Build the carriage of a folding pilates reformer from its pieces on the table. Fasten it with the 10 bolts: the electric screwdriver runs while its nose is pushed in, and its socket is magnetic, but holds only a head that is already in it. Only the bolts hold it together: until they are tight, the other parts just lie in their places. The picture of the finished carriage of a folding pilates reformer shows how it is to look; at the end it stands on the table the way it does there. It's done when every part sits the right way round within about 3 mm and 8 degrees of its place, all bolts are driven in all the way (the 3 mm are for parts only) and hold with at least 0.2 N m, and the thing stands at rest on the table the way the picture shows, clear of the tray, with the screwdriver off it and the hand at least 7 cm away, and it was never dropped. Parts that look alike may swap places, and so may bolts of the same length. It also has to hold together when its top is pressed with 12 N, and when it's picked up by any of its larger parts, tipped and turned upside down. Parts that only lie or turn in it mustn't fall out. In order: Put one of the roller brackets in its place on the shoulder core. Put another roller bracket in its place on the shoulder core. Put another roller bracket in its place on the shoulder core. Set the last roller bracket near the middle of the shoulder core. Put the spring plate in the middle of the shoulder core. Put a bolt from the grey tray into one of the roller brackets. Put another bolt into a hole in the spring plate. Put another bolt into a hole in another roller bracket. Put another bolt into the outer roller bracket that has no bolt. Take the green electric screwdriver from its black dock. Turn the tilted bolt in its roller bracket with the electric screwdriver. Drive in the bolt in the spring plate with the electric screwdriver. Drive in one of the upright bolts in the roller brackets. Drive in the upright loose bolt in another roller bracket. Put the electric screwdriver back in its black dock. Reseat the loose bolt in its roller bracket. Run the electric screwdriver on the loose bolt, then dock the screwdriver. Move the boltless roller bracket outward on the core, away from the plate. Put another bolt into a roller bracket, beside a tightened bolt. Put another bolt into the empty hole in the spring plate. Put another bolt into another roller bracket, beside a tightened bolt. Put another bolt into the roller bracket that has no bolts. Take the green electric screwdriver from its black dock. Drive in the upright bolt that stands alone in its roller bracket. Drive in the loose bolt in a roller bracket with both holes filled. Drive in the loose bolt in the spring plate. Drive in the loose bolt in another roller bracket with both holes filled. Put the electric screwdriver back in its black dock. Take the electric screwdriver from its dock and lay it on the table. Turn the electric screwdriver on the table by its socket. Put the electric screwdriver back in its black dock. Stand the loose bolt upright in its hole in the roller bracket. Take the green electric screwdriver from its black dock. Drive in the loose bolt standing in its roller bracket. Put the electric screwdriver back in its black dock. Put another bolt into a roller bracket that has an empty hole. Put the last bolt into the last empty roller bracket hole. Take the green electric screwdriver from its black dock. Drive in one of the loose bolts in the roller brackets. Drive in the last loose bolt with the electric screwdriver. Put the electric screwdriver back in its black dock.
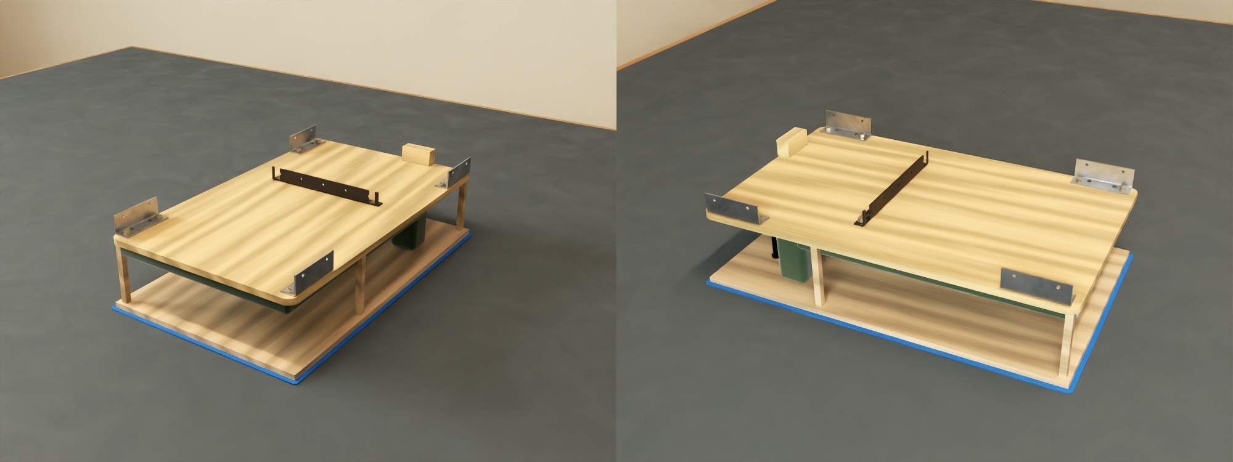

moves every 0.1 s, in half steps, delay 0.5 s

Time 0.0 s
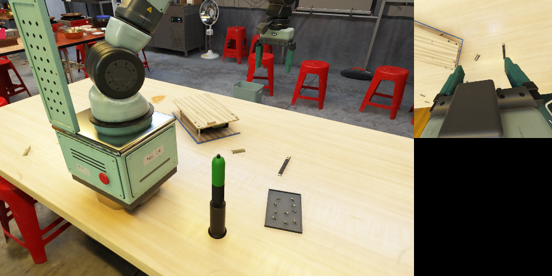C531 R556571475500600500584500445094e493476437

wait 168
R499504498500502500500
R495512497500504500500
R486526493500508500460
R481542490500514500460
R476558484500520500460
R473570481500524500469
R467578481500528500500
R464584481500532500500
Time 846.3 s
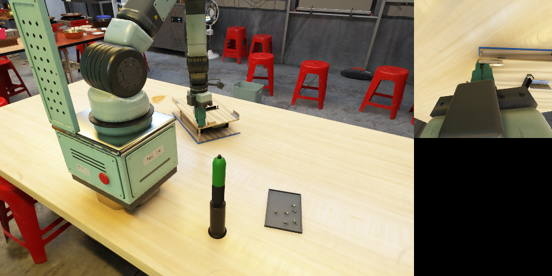C531 R494626480503600492440508580006e486489463

hold
hold
hold
hold
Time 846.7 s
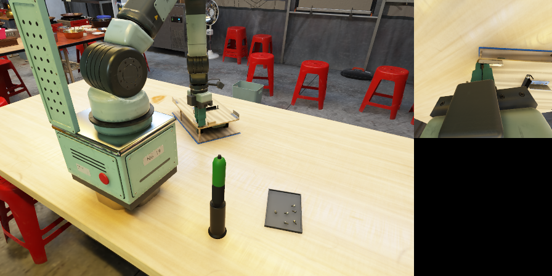C531 R494626480503600492440508579006e486489463

hold
hold
hold
hold
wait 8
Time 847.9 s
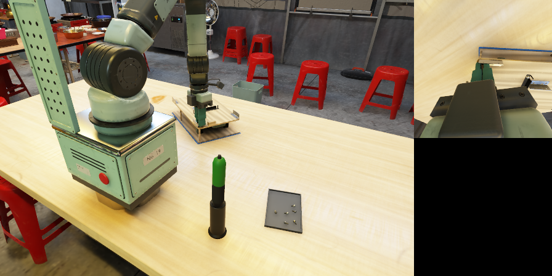C531 R494626480503600492440508579006e486489463

hold
hold
hold
hold
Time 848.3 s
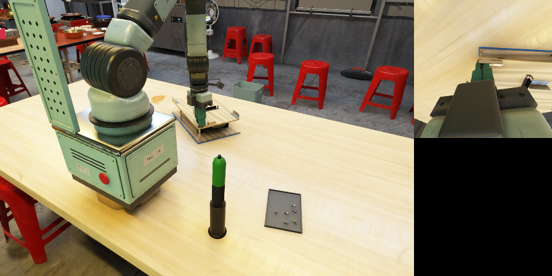C531 R494626480503600492440508579006e486489463

hold
hold
hold
hold
R501500502
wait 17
R501500502502506499500
R501500502502518499500
R503500500502528499500
R503500500503530497500
R503500500503530497500
R503500500504530499500
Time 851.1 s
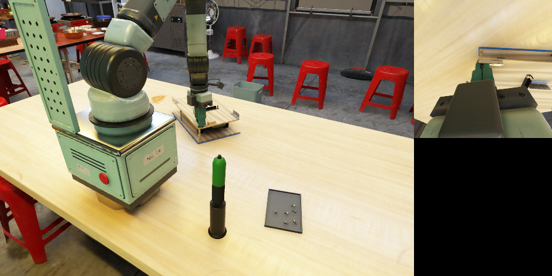C531 R494626480503600492440508580006e486489463

R503500500504530499500
R502502499503530497500
R502502499503530497500
R502500499503530497500
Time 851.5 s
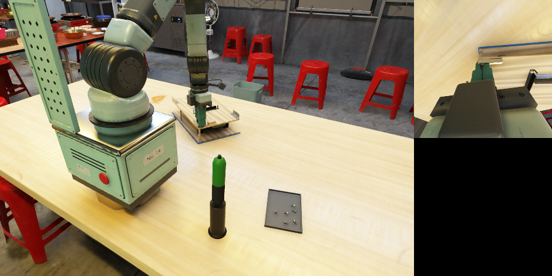C531 R494626480503600493455508589006e485488464

R502500499503524497500
R501500502502514499500
hold
hold
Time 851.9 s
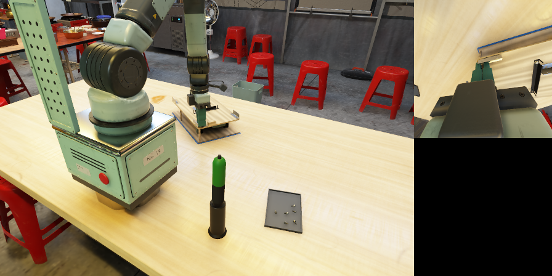C531 R494626480503600494475506597006e484488464

hold
hold
hold
hold
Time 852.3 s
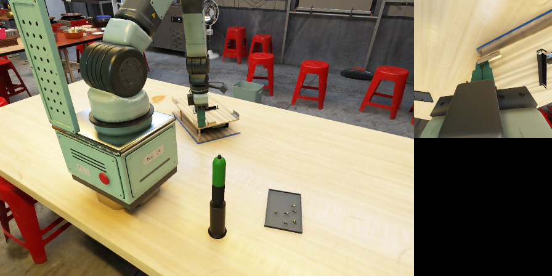C531 R495626479503600495488506599006e483488465

hold
R500500503503500500514
R500500503501500502506
hold
R500500500
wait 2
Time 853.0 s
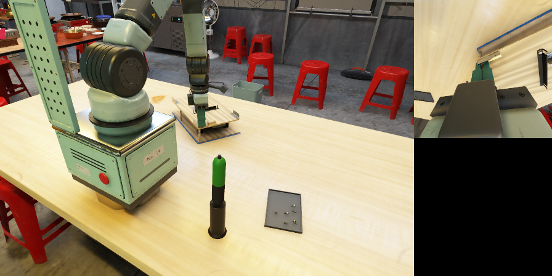C531 R495626479503600495488505599006e483488465

hold
hold
R500500500500500500504
R500498500
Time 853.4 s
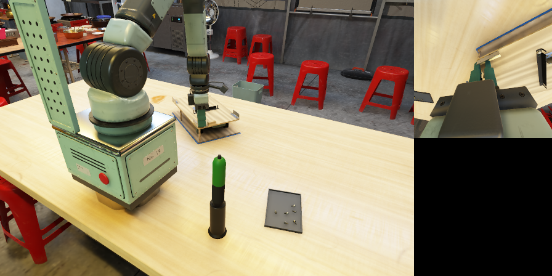C531 R495626479503600495488505599012e484488464

R500494500500500500522
R500488500
R502482499
R502480499
